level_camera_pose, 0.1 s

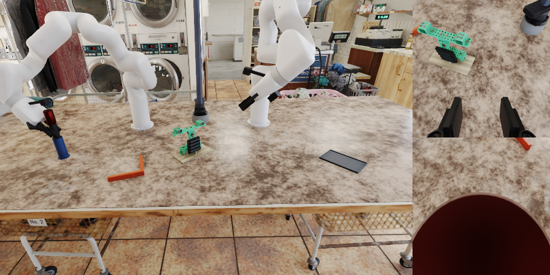R -669 390 894, 66 74 -8, -12 0 -99, 30. L 155 294 885, -61 71 36, 51 0 86, 45. Camera 525, -1 45 89, 100 3 0
R333598473566574492488500401030 L539574471439571536551500586045

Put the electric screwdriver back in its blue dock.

R333598473566574492488500401000
